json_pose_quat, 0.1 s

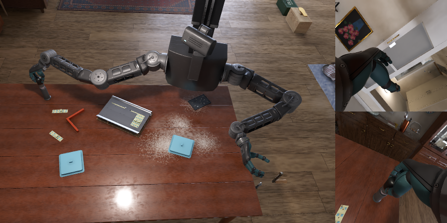R 143 -975 178, 13 -1 -99, 3 -100 1, 28, tips 16 27 124, 22 68 125, 4 70 124, -12 66 122. L 577 390 348, 42 91 0, -91 42 0, 75, tips 15 -2 125, 21 -92 126, 4 -92 125, -12 -92 122. Base. Camera 1141 -77 1419, -60 -2 -80, -15 99 8
{"right": {"position": [0.143, -0.975, 0.178], "rotation": [0.006, 0.998, 0.016, 0.063], "gripper": 0.028, "thumb": [0.016, 0.027, 0.124], "index": [0.022, 0.068, 0.125], "middle": [0.004, 0.070, 0.124], "ring": [-0.012, 0.066, 0.122]}, "left": {"position": [0.577, 0.390, 0.348], "rotation": [0.595, -0.381, 0.597, 0.380], "gripper": 0.075, "thumb": [0.015, -0.002, 0.125], "index": [0.021, -0.092, 0.126], "middle": [0.004, -0.092, 0.125], "ring": [-0.012, -0.092, 0.122]}, "base": [0.000, 0.000, 0.000]}

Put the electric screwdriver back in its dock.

{"right": {"position": [0.143, -0.975, 0.179], "rotation": [0.006, 0.998, 0.017, 0.063], "gripper": 0.032, "thumb": [0.016, 0.024, 0.124], "index": [0.022, 0.071, 0.125], "middle": [0.004, 0.073, 0.124], "ring": [-0.012, 0.069, 0.122]}}
